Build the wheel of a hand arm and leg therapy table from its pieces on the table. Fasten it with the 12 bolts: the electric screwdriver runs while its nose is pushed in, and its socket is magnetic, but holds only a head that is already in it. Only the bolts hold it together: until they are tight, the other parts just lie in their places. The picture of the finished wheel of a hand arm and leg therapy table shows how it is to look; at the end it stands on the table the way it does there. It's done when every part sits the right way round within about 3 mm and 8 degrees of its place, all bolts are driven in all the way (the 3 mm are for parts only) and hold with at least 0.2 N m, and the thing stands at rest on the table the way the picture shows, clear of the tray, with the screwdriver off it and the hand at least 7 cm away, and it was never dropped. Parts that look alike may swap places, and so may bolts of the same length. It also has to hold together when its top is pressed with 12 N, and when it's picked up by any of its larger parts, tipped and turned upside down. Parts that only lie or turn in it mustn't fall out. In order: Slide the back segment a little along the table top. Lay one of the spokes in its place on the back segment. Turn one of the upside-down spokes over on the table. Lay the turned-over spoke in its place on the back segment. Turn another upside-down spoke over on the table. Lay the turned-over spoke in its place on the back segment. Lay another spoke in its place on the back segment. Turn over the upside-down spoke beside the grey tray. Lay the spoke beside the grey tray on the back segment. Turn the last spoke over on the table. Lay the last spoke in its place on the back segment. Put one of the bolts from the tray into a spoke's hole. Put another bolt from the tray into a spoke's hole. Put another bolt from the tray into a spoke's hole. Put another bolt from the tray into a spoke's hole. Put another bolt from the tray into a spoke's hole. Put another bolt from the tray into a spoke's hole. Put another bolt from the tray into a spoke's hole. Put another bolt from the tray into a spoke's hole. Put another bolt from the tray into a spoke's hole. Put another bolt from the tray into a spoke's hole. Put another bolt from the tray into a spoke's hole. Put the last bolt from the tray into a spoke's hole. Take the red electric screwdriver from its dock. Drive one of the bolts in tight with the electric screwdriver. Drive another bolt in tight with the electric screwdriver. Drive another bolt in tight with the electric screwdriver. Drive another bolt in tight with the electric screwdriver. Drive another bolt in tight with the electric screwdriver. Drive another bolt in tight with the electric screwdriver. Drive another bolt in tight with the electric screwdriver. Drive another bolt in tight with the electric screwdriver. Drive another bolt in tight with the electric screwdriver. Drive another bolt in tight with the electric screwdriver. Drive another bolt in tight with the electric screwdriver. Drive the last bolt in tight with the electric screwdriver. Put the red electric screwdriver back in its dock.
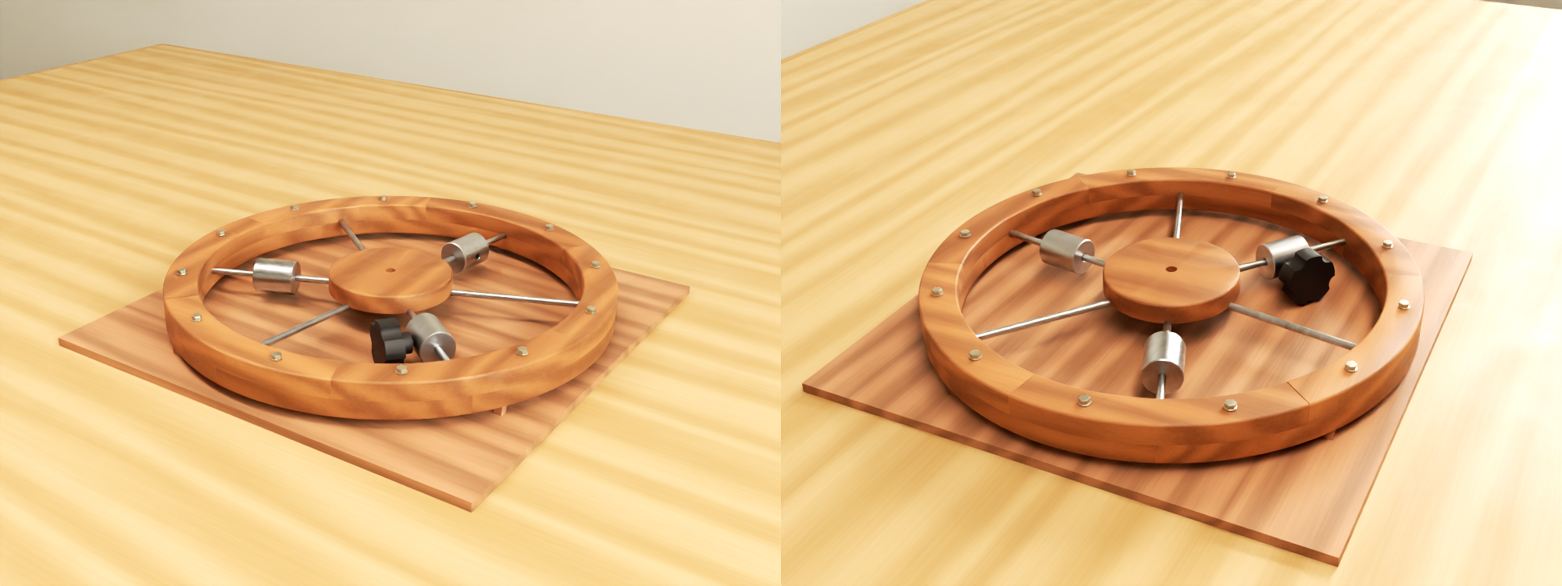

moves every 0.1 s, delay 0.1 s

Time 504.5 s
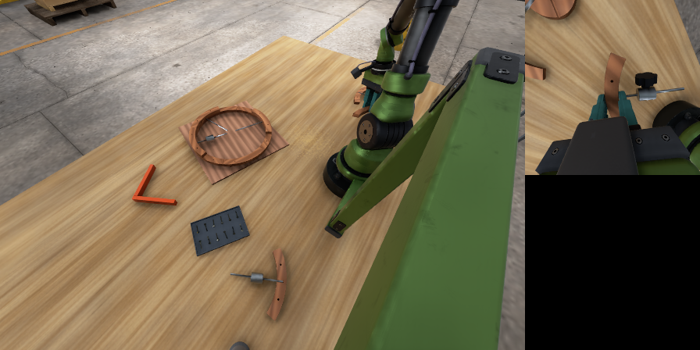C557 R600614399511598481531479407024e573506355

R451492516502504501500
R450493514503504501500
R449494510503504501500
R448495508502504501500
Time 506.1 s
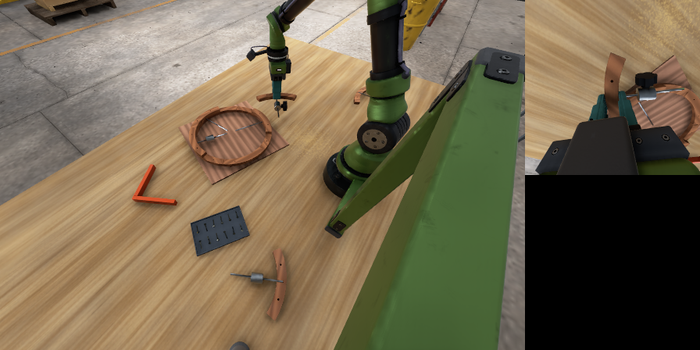C557 R508611411503600496504496400024e545514359

R448505509502504501500
R449507509502504501500
R453508509502504501500
R458508508502503501500
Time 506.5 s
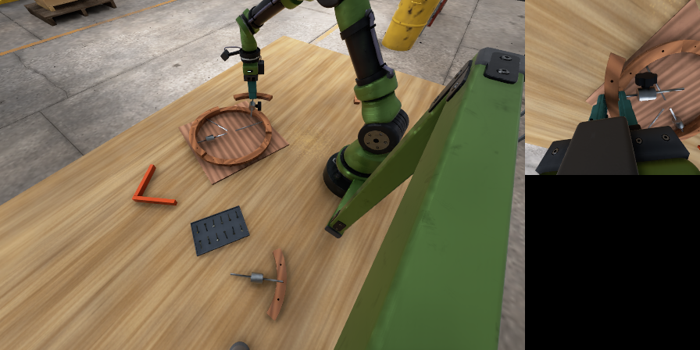C557 R486614415502600498498498400024e532524364

R469509507502502501500
R481509505
R492506504
hold
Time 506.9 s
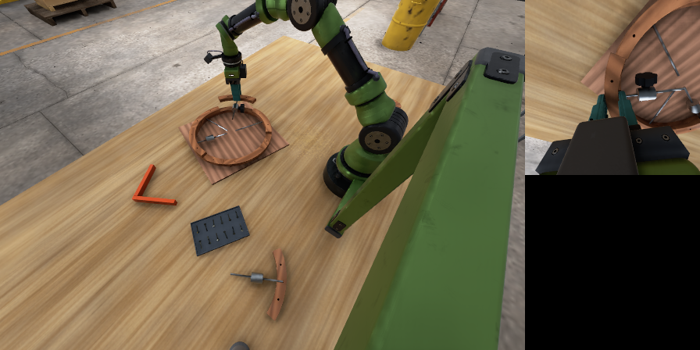C557 R476617417502600500496500400024e526531366

R500500501
hold
hold
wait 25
R500502499
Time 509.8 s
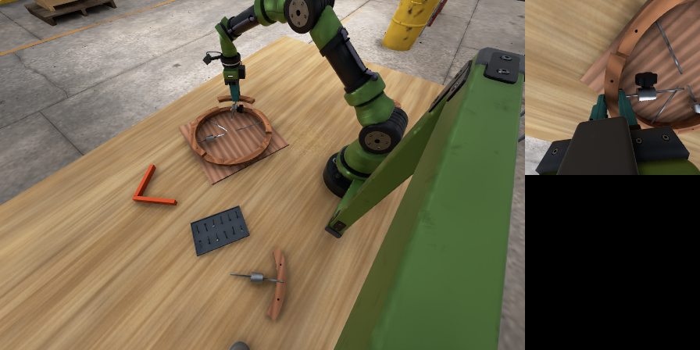C557 R476618417501600500496500400024e526531366

R499510496
R499518493
R499517493
R499509496
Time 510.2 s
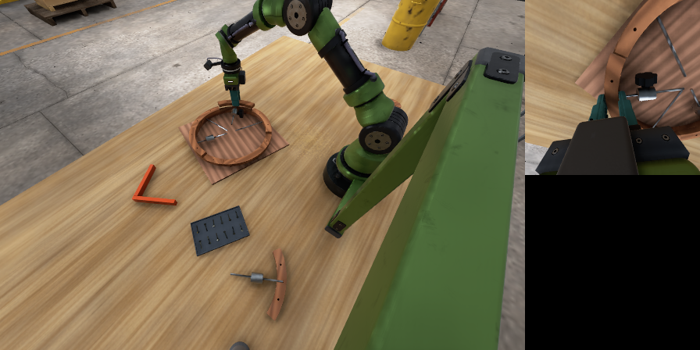C557 R476623415502600500496500400024e525532366

hold
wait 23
R500500500
R500504500
R500507500500500501500
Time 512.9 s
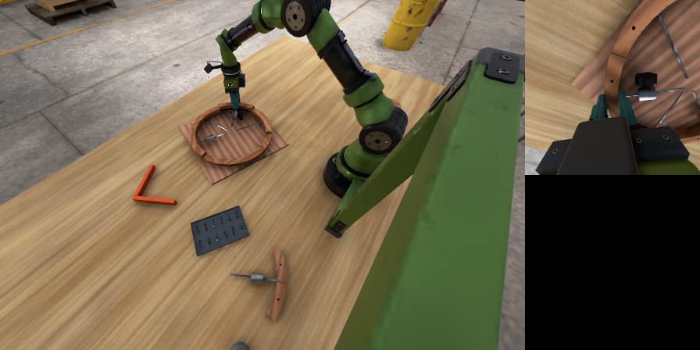C557 R475624415501600500496500400024e524533366

R500506499
hold
hold
hold
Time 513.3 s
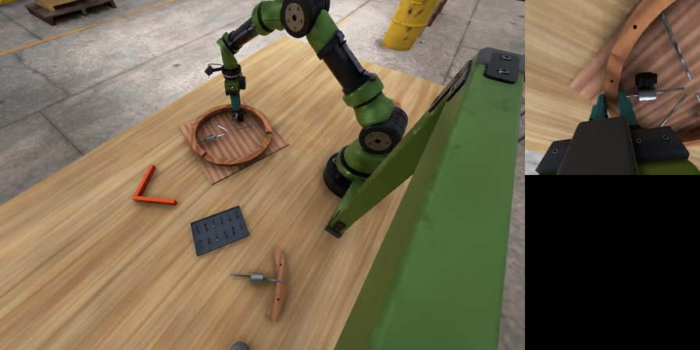C557 R476626415501600500496500400024e524533366

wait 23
R500501500500500500515
hold
hold
hold
hold
hold
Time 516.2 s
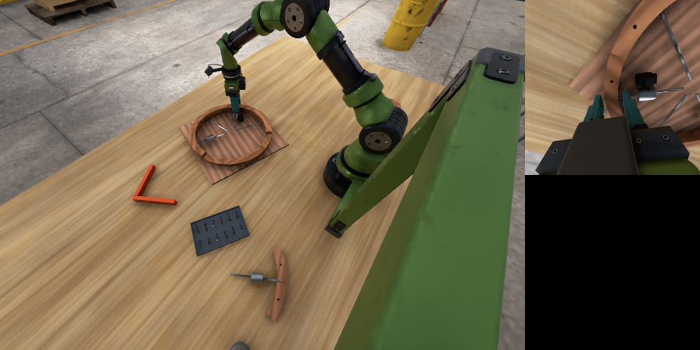C557 R476627414501600500496500400039e524533366

hold
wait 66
R500494497
R501486493500498500503
R502481483500493500500
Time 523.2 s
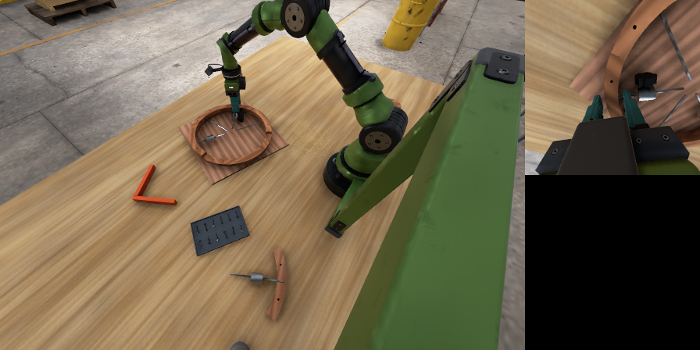C557 R476624413501600500497500400039e525531365

R504482471500487500496
R505485464500483500500
R505488463500481500491
R504492463499481500500
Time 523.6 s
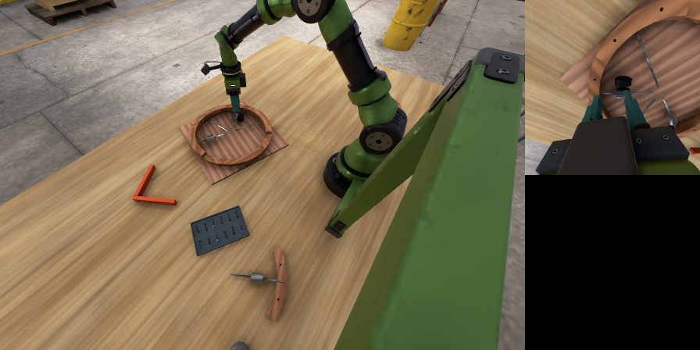C557 R477617401500600501517501401033e531521356

R503495463499481499500
R503496464500481499500
R503496466500482500497
R504497466499482500500
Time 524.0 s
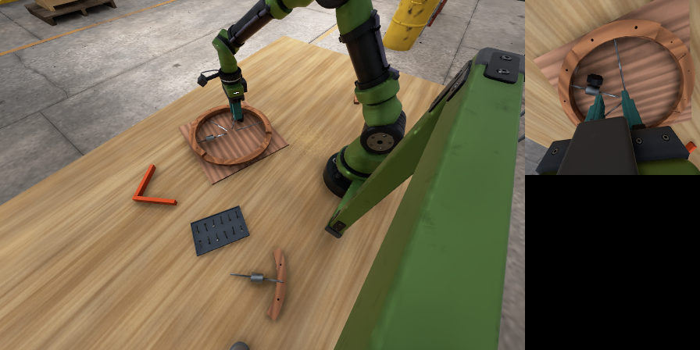C557 R479615383500600501547500412030e535515350

R504497467499481500500
R504497467500481500500
R504498468500482500497
R504499467500482499500
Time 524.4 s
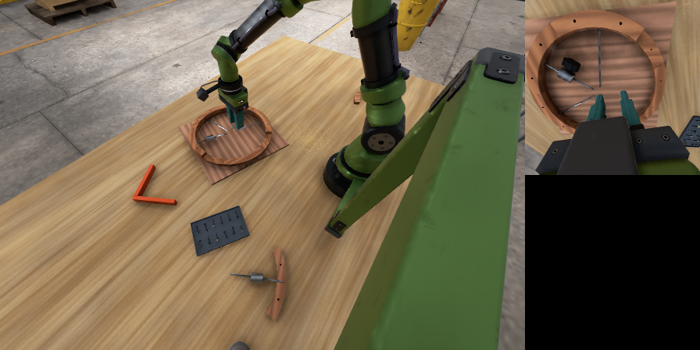C557 R481614369500600500570500429027e540512345

R503499468500481500500
R502499469500481500500
R503500469499482500500
R503499470499482500500
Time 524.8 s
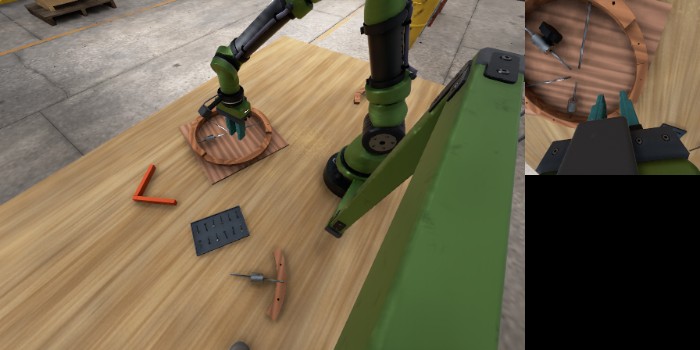C557 R482613355500600501587500451027e543509341

R503499470500481500500
R503500470500481499500
R503500470500482499500
R504500470500482500500
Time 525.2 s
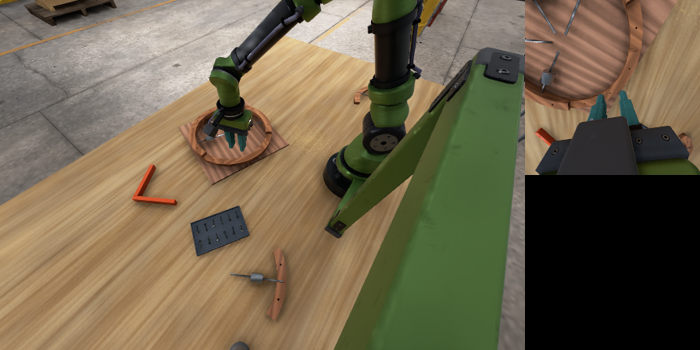C557 R484613342501600501597500478027e545508337

R505500470499481500500
R504499470499481500500
R502499469500482500500
R502500469500482500500
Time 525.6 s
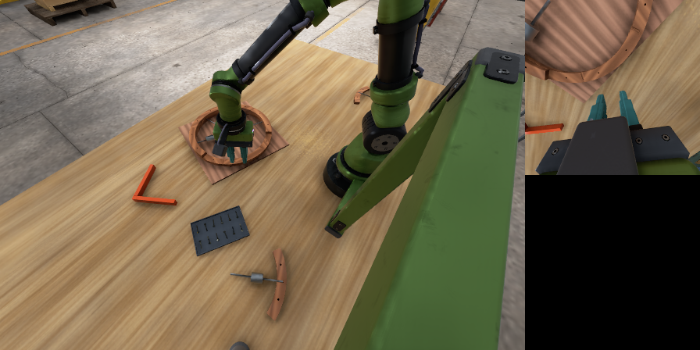C557 R485613331500600500600500502027e546507334

R504501469500481500500
R504501469500481500500
R504500469500482500500
R504501470499482500500
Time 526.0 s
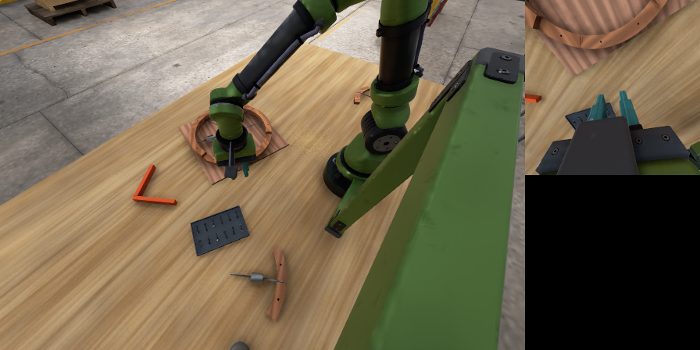C557 R487613317500600501595500530027e546507331

R504501470499481500500
R504501469500481500500
R504501469500481500500
R503501468500481500500
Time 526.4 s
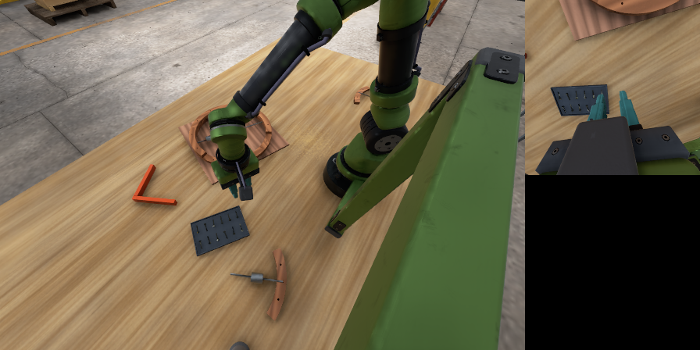C557 R489614304500600501583500556027e544508329

R503501467500482500500
R504502467500482500500
R504503467499482500500
R504503466499481500500
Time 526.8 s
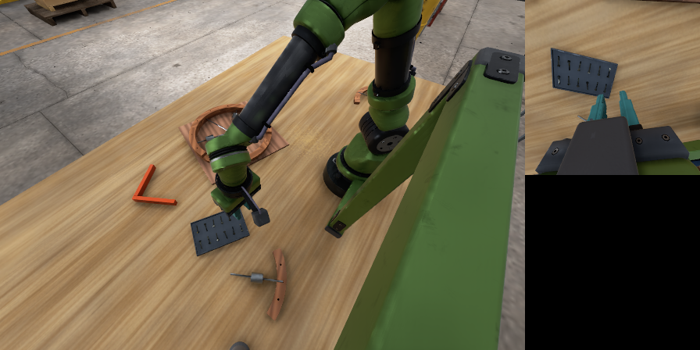C557 R490614289500600501564500577027e540510325

R504503465500481500500
R504503464500482500500
R504502462500482500500
R503503462500482500500
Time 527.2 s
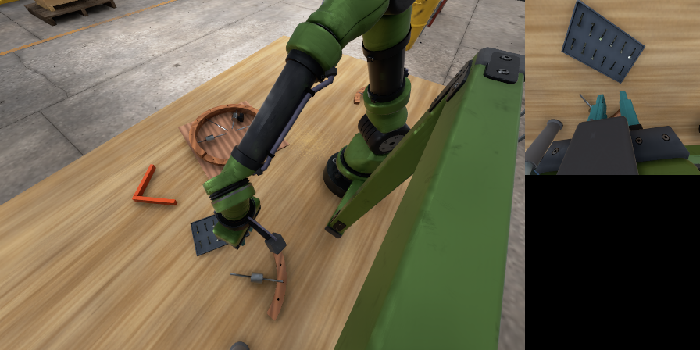C557 R492616272500600500537500593027e535514319

R503504462500482500500
R503503467499485500500
R503502476499490500500
R502501487500495500500
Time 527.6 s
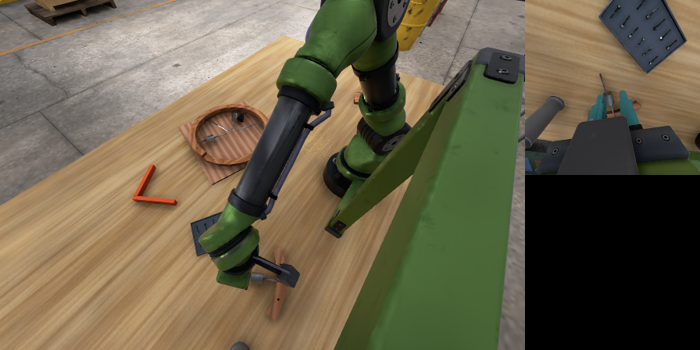C557 R493617259500600500517500599027e530518313

R501500495500498500500
hold
hold
hold
hold
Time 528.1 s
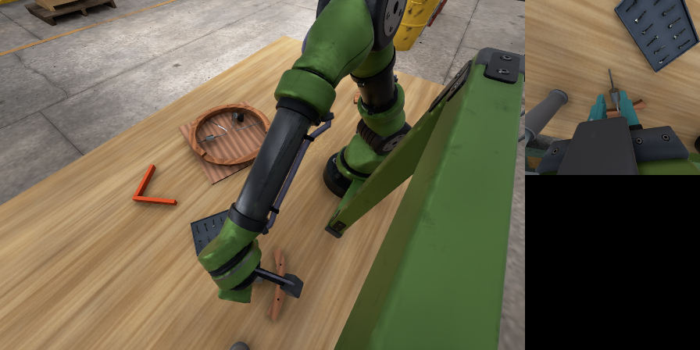C557 R494617257500600500514500599027e530519312

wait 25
R497502501
R491507502
R484512502500499500497
R478518502500499500508
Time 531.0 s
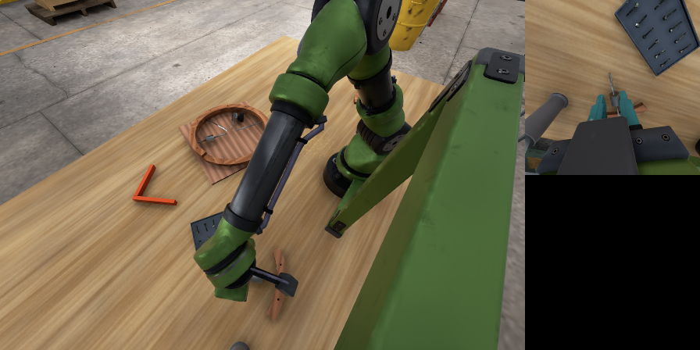C557 R490620257500600500513500599027e527521311

R479521503
R487522503500500501497
R494520502
R498515501
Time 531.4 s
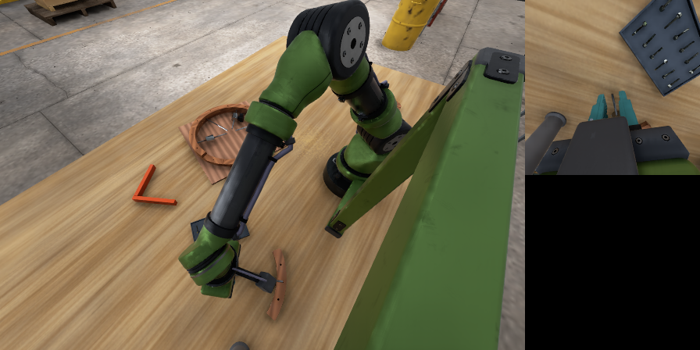C557 R484630258500600500513500599023e522527310

R499510500
R500505500500499500497
R500503500
R500502500
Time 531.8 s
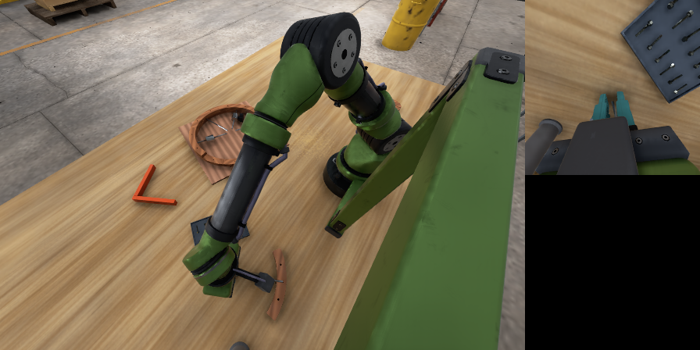C557 R483632258500600500512500599018e520528309

R500501499
hold
R500500500500500500497
R500500500500500500496
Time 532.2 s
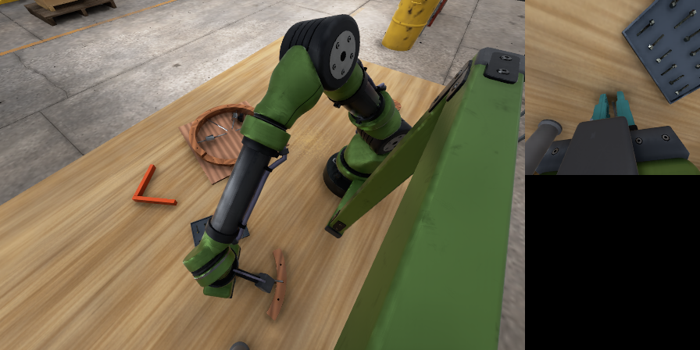C557 R483632258500600500512500599015e520529309

R500500500500500500497
hold
R500500500500500500497
hold
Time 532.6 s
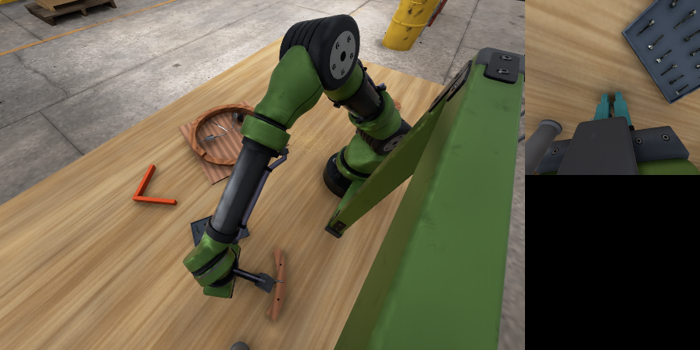C557 R483632258500600500512500599007e520529309

R500500500500500500497
hold
hold
hold
hold
R500500500500500500508
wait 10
R500498500
R501491500499500498500
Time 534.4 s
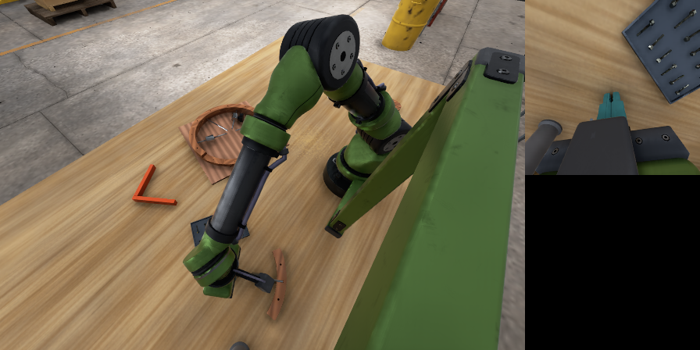C557 R483632258500600500512500599004e520528309

R502482500499500497500
R505472499500500496500
R510466499500500494500
R515465499499500494500e509488511
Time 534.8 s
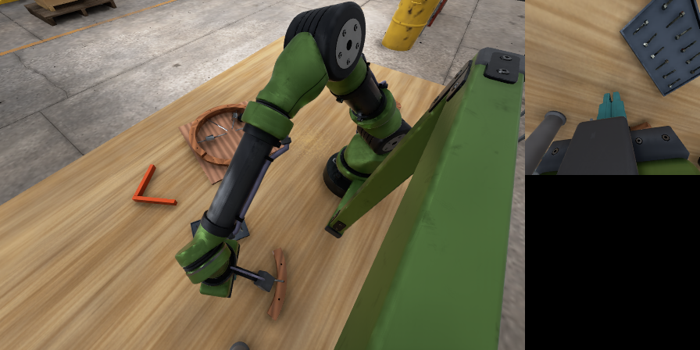C557 R485623258504600500512500599004e523524312

R519467498499500494500
R523471497499500494500
R526476497499500494500
R522483498500500495500
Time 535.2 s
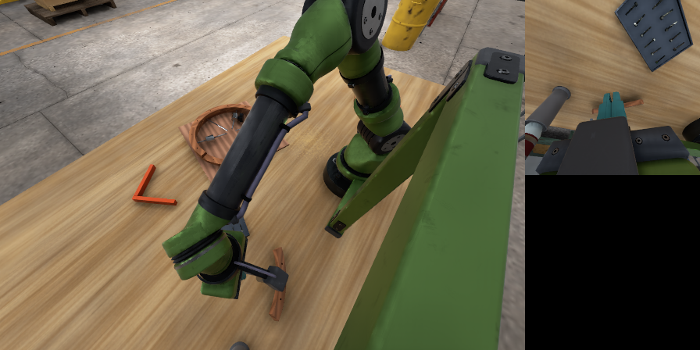C557 R494609257513599498512501599004e529519315

R516489498500500496500
R509495498
hold
hold
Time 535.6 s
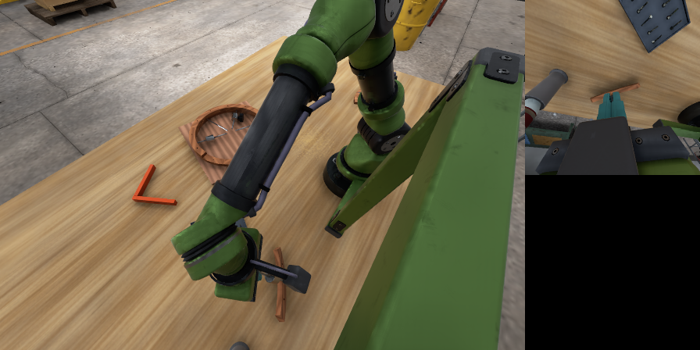C557 R500605256517599498512500599004e531517316

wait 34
R500499500
R500494500
R500486500499499500500
R500485500498494503500
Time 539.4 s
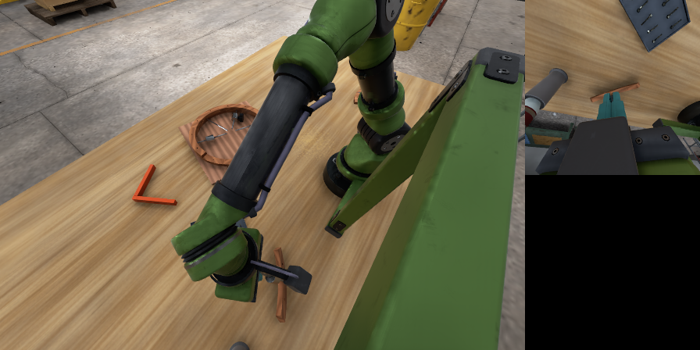C557 R500604256517599498512500599004e532516316

R499488500496488506500
R499492501495485507500
R499493500494484507500
R499493500494484507500
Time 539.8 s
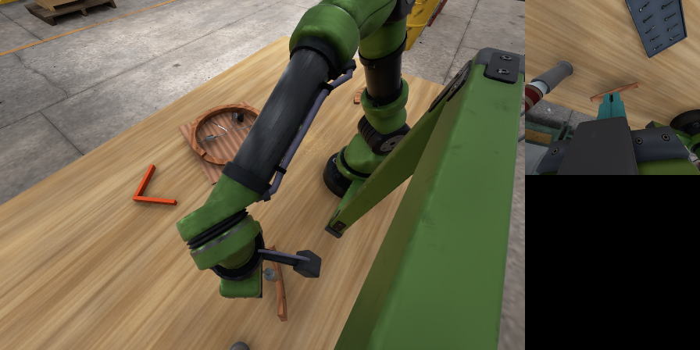C557 R500599256508599493491508599004e537513320

R498493501494485507500
R498493501495485507500
R500494501495484507500
R500495502494484507500
